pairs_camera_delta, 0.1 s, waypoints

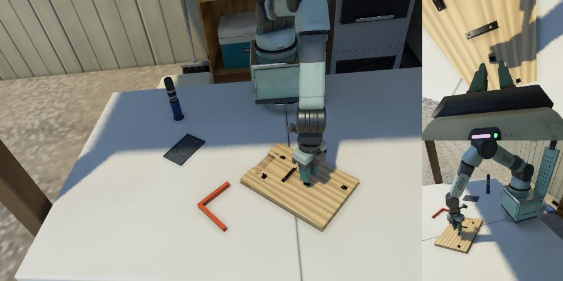R 302 106 1045, 16 72 67, 78 -51 36, 27. Camera 1654, -16 -73 -67

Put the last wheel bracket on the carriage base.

position x=+1 y=+3 z=+3 rotation rx=+0.0 ry=+0.4 rz=+0.2
